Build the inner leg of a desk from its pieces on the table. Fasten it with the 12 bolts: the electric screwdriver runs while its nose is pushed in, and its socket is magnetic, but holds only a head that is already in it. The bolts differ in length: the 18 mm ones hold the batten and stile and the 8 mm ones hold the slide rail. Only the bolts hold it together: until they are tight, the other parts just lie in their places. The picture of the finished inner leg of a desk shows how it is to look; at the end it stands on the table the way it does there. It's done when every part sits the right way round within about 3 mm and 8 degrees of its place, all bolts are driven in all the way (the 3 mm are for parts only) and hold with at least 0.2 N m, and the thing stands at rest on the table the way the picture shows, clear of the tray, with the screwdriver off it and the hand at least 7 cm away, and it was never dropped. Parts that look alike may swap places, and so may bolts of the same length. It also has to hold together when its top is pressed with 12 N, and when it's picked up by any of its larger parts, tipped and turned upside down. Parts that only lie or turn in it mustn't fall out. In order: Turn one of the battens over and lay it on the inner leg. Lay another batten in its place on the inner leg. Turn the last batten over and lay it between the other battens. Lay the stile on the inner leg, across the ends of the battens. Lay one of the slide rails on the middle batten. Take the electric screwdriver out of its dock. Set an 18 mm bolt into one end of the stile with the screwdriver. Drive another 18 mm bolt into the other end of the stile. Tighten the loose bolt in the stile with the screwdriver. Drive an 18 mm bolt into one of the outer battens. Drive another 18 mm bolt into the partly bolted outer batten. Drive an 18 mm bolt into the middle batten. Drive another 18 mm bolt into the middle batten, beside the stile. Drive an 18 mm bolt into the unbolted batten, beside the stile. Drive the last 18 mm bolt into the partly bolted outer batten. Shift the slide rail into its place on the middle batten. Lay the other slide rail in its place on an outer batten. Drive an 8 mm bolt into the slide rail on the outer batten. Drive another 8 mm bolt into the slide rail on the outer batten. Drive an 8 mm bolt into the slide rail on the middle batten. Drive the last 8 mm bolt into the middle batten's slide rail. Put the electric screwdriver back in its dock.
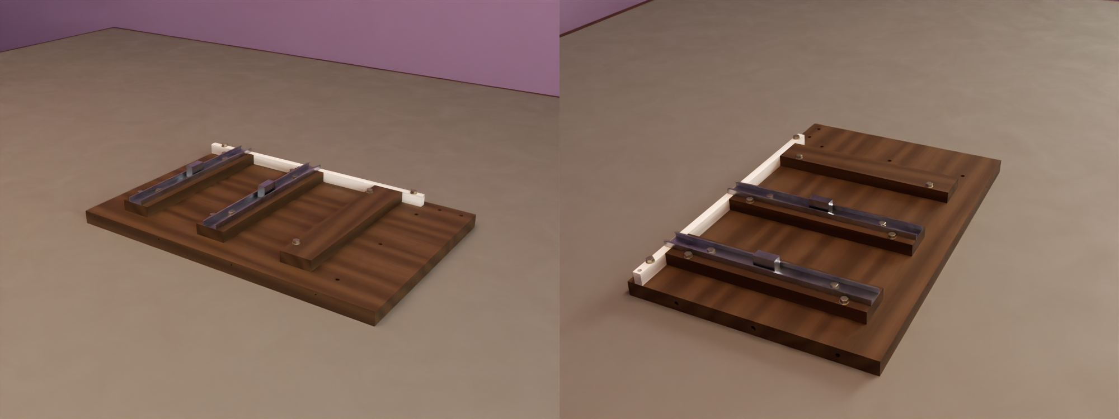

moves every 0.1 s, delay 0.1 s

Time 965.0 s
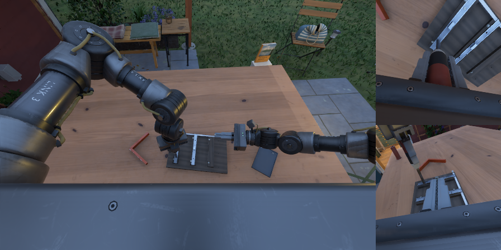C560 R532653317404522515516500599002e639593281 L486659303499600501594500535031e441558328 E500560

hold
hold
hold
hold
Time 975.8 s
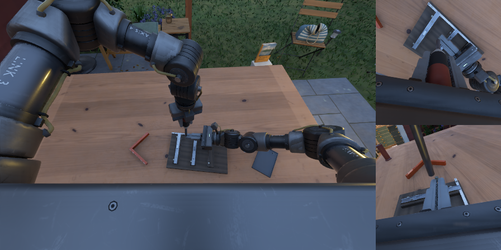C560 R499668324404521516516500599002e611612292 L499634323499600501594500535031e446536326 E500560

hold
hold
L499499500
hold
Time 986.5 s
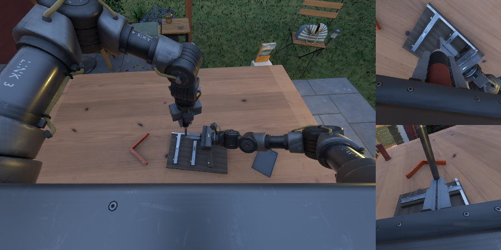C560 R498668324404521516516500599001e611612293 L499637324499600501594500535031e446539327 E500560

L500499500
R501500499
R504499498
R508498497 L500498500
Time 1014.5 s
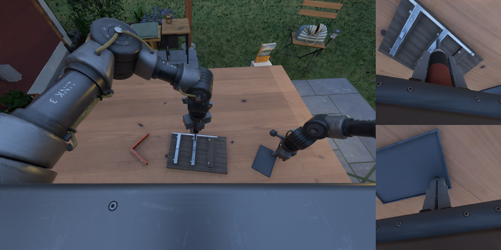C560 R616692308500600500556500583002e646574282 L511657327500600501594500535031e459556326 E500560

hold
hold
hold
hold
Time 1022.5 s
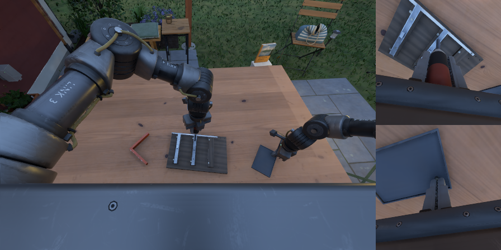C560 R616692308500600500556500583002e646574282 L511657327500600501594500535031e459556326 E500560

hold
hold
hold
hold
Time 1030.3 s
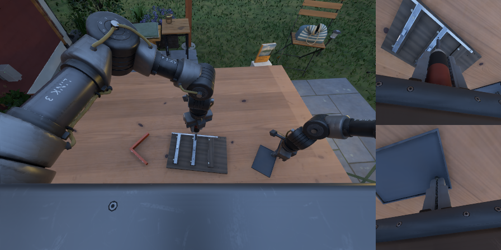C560 R616692307500600500556500583002e646574282 L511653326500600500594500535031e459553326 E500560

hold
hold
L500500500
L499503501
L499505501
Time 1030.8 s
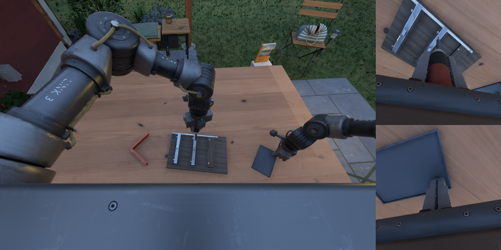C560 R616692307500600500556500583002e646574282 L511654326500600500594500535031e459553326 E500560

L499505501
L500505501
L500505501e504501499
Re501502499 L500504500
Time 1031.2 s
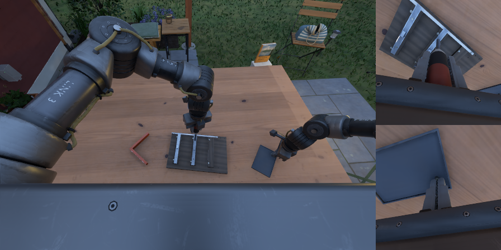C560 R616692307500600500556500583002e646574282 L511657327500600500594500535031e459555326 E500560

L500504500
L500503500
L501501500
hold
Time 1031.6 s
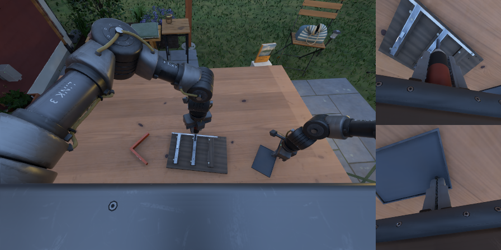C560 R616692308500600500556500583002e646574282 L511658327500600500594500535031e460556326 E500560

hold
hold
hold
hold
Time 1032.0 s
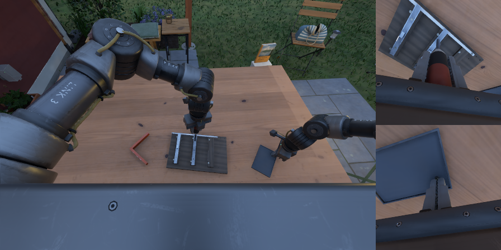C560 R616692308500600500556500583002e646574282 L511658327499600500594500535031e460556326 E500560

hold
hold
hold
hold
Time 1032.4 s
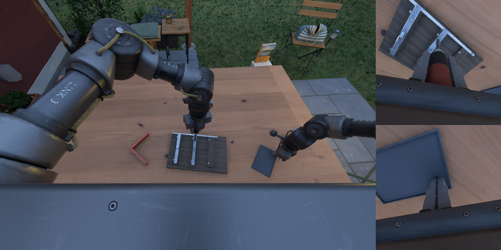C560 R616692308500600500556500583002e646574282 L511658327499600500594500535031e460556326 E500560

hold
hold
hold
hold
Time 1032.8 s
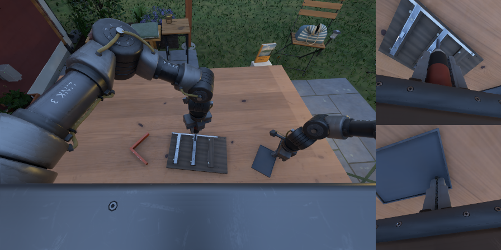C560 R616692308500600500556500583002e646574282 L511658327499600500594500535031e460556326 E500560

hold
hold
hold
hold
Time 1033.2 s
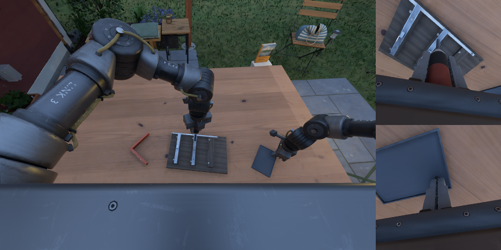C560 R616692308500600500556500583002e646574282 L511658327499600500594500535031e460556326 E500560

hold
hold
hold
hold
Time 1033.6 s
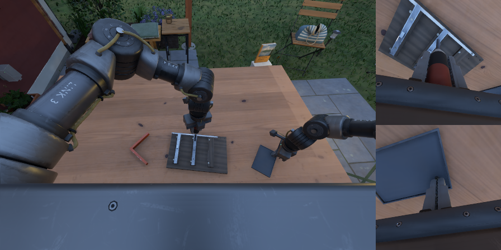C560 R616692308500600500556500583002e646574282 L511658327499600500594500535031e460556326 E500560

hold
hold
hold
hold
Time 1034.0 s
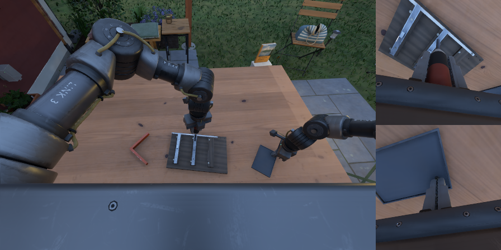C560 R616692308500600500556500583002e646574282 L511658327499600500594500535031e460556326 E500560

hold
hold
hold
hold
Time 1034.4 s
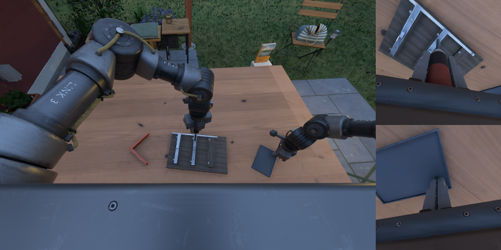C560 R616692308500600500556500583002e646574282 L511658327499600500594500535031e460556326 E500560

hold
hold
hold
hold
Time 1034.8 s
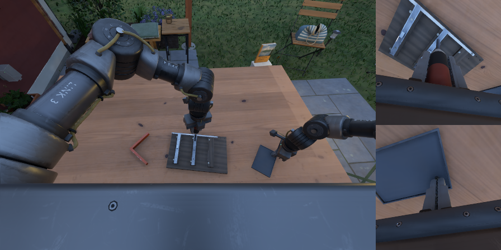C560 R616692308500600500556500583002e646574282 L511658327499600500594500535031e460556326 E500560

hold
hold
hold
hold
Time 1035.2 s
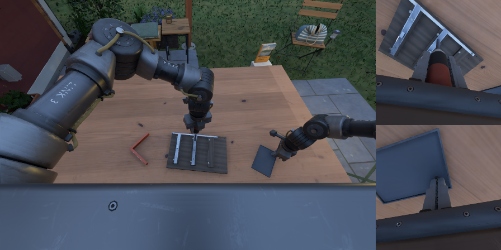C560 R616692308500600500556500583002e646574282 L511658327499600500594500535031e460556326 E500560

hold
hold
hold
hold
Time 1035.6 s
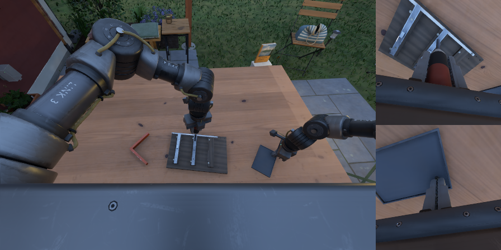C560 R616692308500600500556500583002e646574282 L511658327499600500594500535031e460556326 E500560

hold
hold
hold
hold
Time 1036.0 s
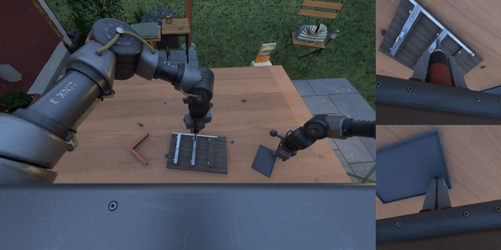C560 R616692308500600500556500583002e646574282 L511658327499600500594500535031e460556326 E500560

hold
hold
hold
hold
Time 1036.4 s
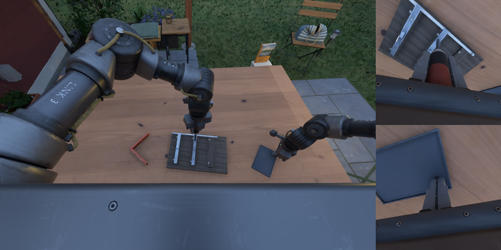C560 R616692308500600500556500583002e646574282 L511658327499600500594500535031e460556326 E500560

hold
hold
hold
hold
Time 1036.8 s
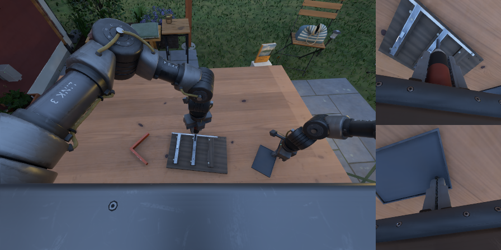C560 R616692308500600500556500583002e646574282 L511658327499600500594500535031e460556326 E500560

hold
hold
hold
hold
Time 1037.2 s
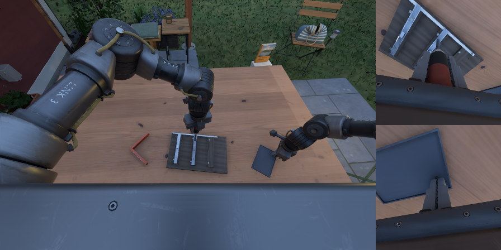C560 R616692308500600500556500583002e646574282 L511658327499600500594500535031e460556326 E500560

hold
hold
hold
hold
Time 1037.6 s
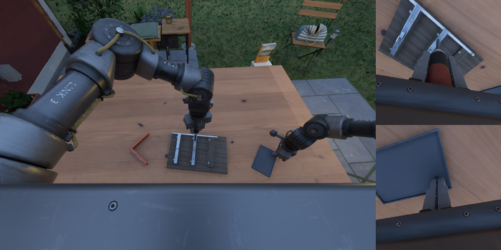C560 R616692308500600500556500583002e646574282 L511658327499600500594500535031e460556326 E500560

hold
hold
hold
hold
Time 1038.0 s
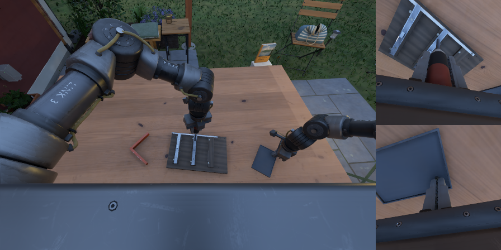C560 R616692308500600500556500583002e646574282 L511658327499600500594500535031e460556326 E500560

hold
hold
hold
hold
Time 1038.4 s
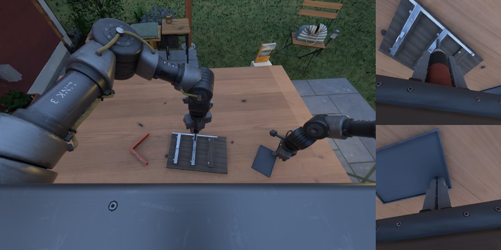C560 R616692308500600500556500583002e646574282 L511658327499600500594500535031e460556326 E500560

hold
hold
hold
hold
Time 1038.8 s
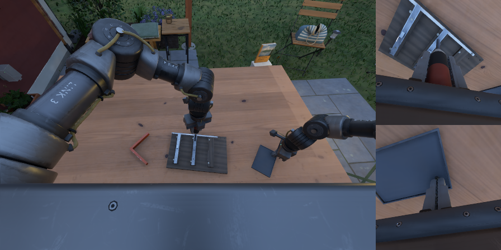C560 R616692308500600500556500583002e646574282 L511658327499600500594500535031e460556326 E500560

hold
hold
hold
hold
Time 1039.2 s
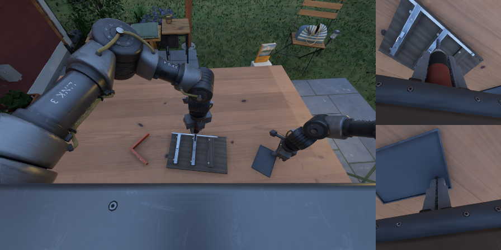C560 R616692308500600500556500583002e646574282 L511658327499600500594500535031e460556326 E500560

hold
hold
hold
hold
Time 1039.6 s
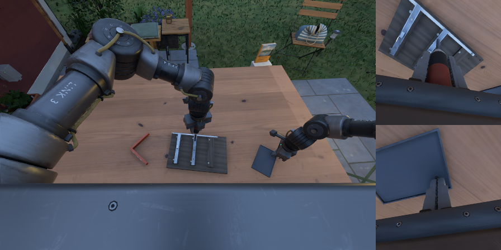C560 R616692308500600500556500583002e646574282 L511658327499600500594500535031e460556326 E500560

hold
hold
hold
hold
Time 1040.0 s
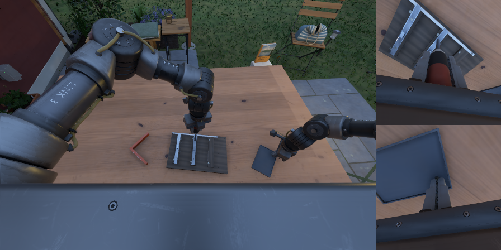C560 R616692308500600500556500583002e646574282 L511658327499600500594500535031e460556326 E500560

hold
hold
hold
hold
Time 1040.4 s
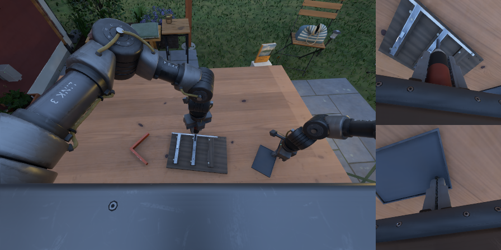C560 R616692308500600500556500583002e646574282 L511658327499600500594500535031e460556326 E500560

hold
hold
hold
hold
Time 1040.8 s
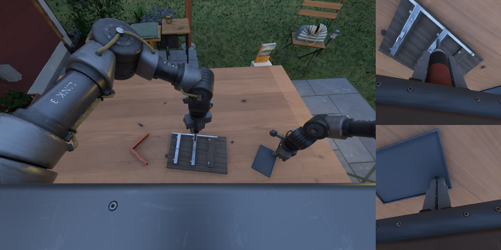C560 R616692308500600500556500583002e646574282 L511658327499600500594500535031e460556326 E500560

hold
hold
hold
hold
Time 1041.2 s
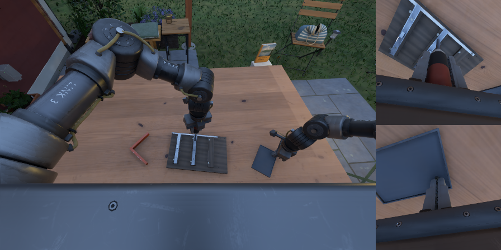C560 R616692308500600500556500583002e646574282 L511658327499600500594500535031e460556326 E500560

hold
hold
hold
hold
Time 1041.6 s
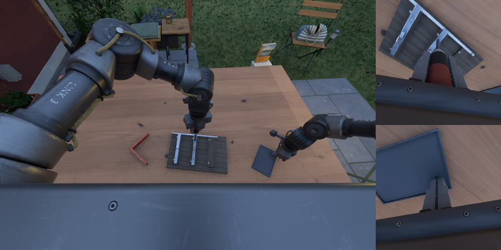C560 R616692308500600500556500583002e646574282 L511658327499600500594500535031e460556326 E500560

hold
hold
L500501500
L500497500
